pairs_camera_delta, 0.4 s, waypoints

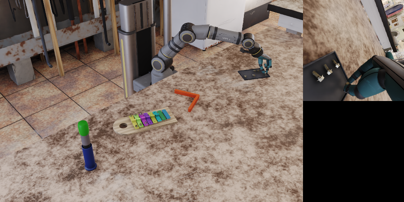R 622 -163 1824, 13 94 32, 95 -21 24, 0, tips 13 31 104, 13 49 105, 6 37 60. Base. Camera 967, -3 -82 -58

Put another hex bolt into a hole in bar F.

position x=+1 y=-1 z=-3 rotation rx=+17.3 ry=-3.4 rz=+3.9 thumb thumb_x=+0 thumb_y=+2 thumb_z=+0 index index_x=+0 index_y=-2 index_z=-1 middle middle_x=+0 middle_y=+0 middle_z=+0 | base forward=+0 left=+0 turn_left=+0.0
